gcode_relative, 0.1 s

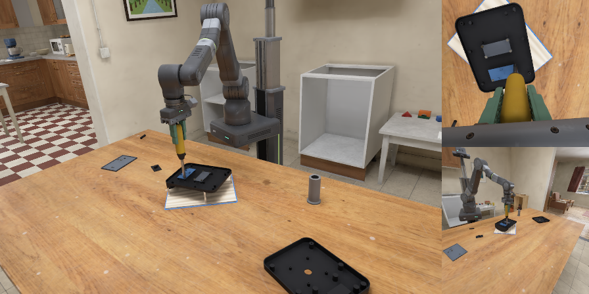R 543 340 228, 1 -1 -100, 91 42 0, 34. Base. Camera 930 1305 630, -46 -79 -40, -85 53 -8

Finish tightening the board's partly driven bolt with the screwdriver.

G91 G1 X-0.5 Y-0.2 Z-0.6 A0.0 B0.0 C0.0 S0.0
